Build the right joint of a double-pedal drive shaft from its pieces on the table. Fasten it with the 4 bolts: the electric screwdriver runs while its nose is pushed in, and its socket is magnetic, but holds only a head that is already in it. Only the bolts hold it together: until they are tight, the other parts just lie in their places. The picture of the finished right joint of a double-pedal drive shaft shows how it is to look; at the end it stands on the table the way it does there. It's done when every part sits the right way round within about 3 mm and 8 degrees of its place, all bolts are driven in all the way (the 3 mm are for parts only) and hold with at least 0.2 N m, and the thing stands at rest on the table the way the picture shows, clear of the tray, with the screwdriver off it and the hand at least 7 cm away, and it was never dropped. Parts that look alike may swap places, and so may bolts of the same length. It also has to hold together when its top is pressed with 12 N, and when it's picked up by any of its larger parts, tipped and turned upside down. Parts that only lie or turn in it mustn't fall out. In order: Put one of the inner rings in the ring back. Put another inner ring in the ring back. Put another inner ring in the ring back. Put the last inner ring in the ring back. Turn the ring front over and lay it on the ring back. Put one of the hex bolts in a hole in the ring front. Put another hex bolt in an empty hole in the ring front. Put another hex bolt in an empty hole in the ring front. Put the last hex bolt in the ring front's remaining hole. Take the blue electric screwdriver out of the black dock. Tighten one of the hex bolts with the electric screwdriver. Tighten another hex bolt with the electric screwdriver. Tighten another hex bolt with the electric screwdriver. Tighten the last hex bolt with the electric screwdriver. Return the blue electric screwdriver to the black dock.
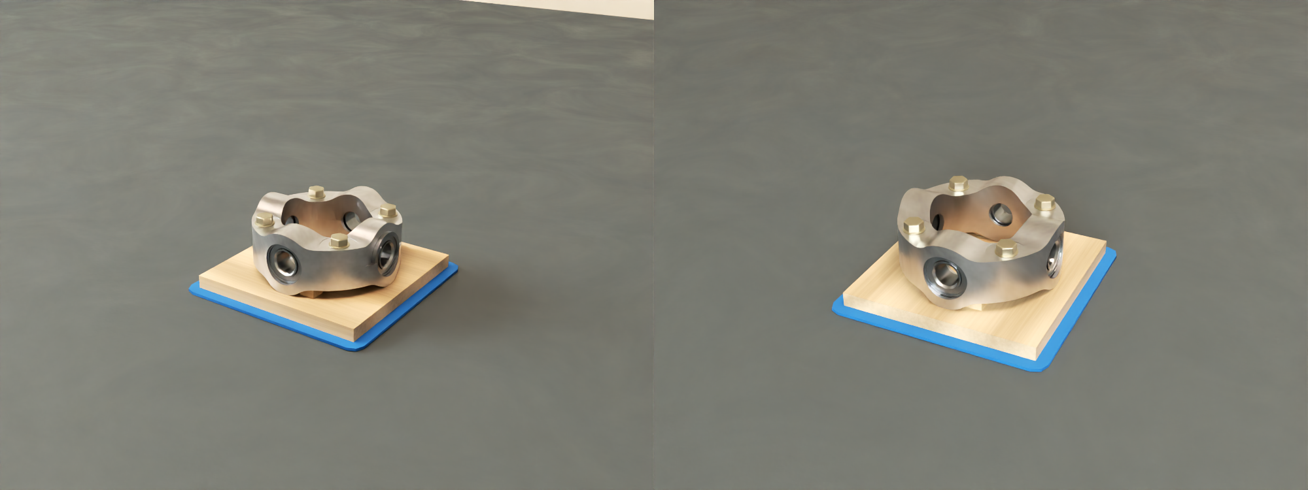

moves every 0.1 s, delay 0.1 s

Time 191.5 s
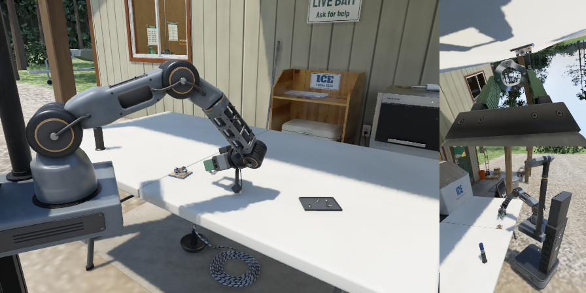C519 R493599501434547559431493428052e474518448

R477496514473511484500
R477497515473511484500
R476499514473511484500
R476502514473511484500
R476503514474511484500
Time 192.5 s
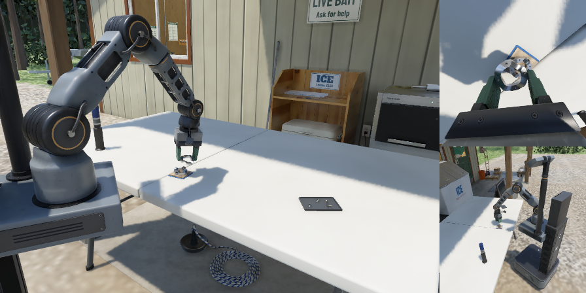C519 R470601515492600497405492471052e440491465

R483519509481508488500
R490519505490505493500
R497514501496502498500
R500508500
R500503500500500500500
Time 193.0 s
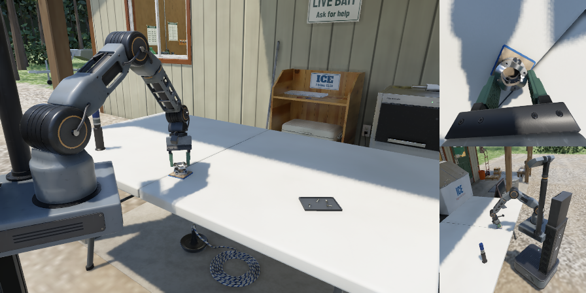C519 R464609518505596474402500481052e434500478

hold
hold
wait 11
R500500500501500500500
R500500500503501501500
R501500500505501502500
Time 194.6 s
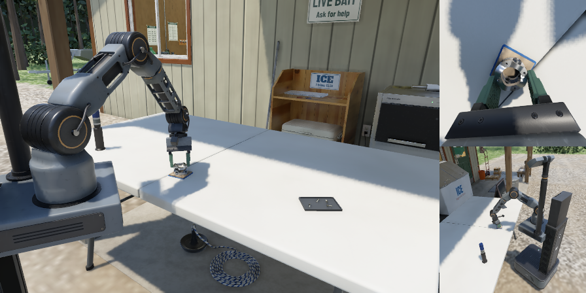C519 R464610518505597475402500482052e435501478

R501501501506501502500
R501501500505501501500
R500502500
hold
hold
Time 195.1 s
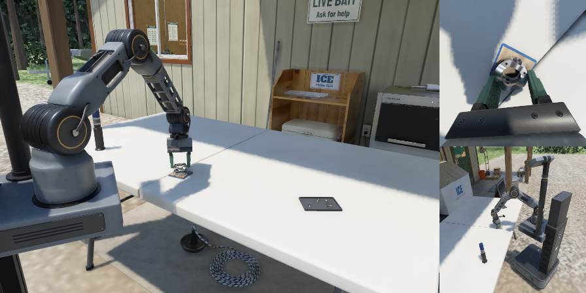C519 R464610519502598482401499483052e436499476

R500500499
R501501497
R501501496
hold
R500501499
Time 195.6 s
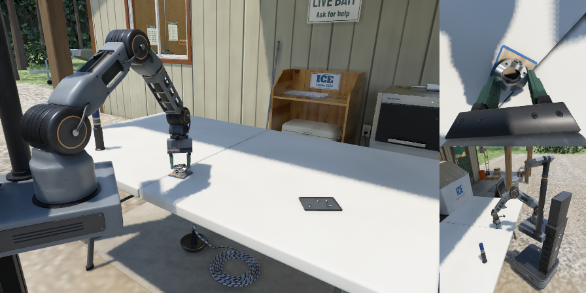C519 R464611518503598482401499483052e436499476

R500502499
R500503499
R500504499499500500500
hold
hold
